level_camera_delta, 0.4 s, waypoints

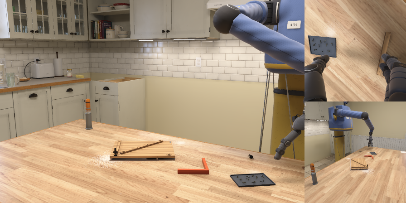R 583 431 1041, -19 98 -2, 97 19 12, 151, tips 0 -87 177, 15 86 178, -15 85 178. Base. Camera 523, 0 19 98, 100 0 0

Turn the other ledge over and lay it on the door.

R519516503500500500499t500500500i500499500m500501500 B500501500
